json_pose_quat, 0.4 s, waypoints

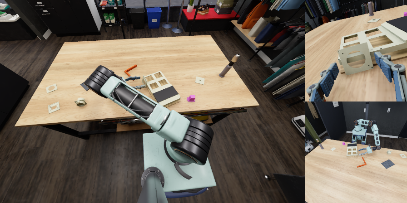R 530 176 806, 32 -90 -28, -94 -34 0, 87. Base. Camera -14 129 1426, 50 -5 -87, -9 -100 0
{"arm": {"position": [0.530, 0.176, 0.806], "rotation": [0.345, 0.655, -0.461, 0.489], "gripper": 0.087}, "base": [0.000, 0.000, 0.000]}

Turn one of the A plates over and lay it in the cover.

{"arm": {"position": [0.531, 0.174, 0.805], "rotation": [0.345, 0.656, -0.461, 0.488]}}
